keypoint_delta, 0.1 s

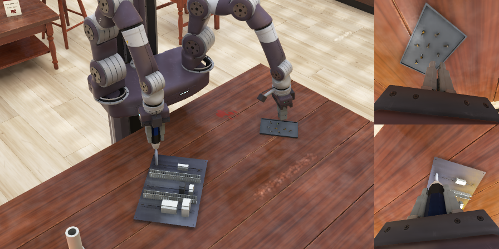R -102 1072 1227, 1 100 -2, 96 0 29, 33. L 385 1171 1474, 16 99 4, -23 -1 97, 9. Base. Camera 1218, 0 64 77, 100 -1 0

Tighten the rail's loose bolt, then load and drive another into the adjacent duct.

R500501499530500514469500495 L499511501499501503503500495 B500500500
